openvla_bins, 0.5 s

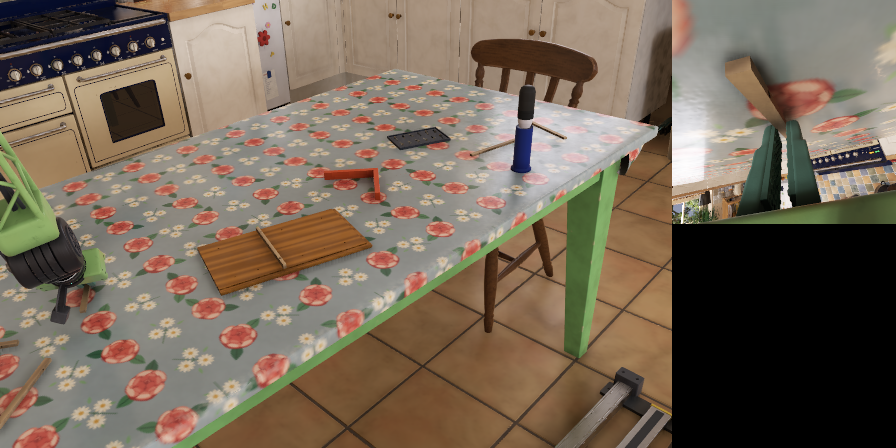R -474 110 1137, -12 28 95, -97 19 -18, 8. Base. Camera 633, -7 -86 -50

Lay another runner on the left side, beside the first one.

130 116 120 126 123 126 0 128 128 128
